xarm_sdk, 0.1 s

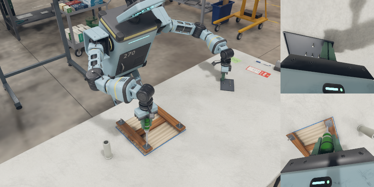R 629 -326 178, 0 -1 -100, -12 -99 1, 31. L 482 523 15, 0 0 -100, -61 80 -1, 2. Base. Camera 1406 -919 1122, -65 47 -60, 61 79 -4
right.set_servo_cartesian([629.2, -326.4, 177.7, 179.6, 0.1, -7.1])
right.set_gripper_position(242)
left.set_servo_cartesian([481.7, 523.3, 15.3, -179.7, 0.1, -142.7])
left.set_gripper_position(12)
base.move(0.0, 0.0, 0.0)

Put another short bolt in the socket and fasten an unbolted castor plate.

right.set_servo_cartesian([629.4, -326.5, 172.0, 179.8, 0.2, -7.1])
right.set_gripper_position(0)
left.set_servo_cartesian([482.2, 523.2, 15.0, -179.7, 0.1, -142.7])
left.set_gripper_position(0)
base.move(0.1, 0.0, 0.0)
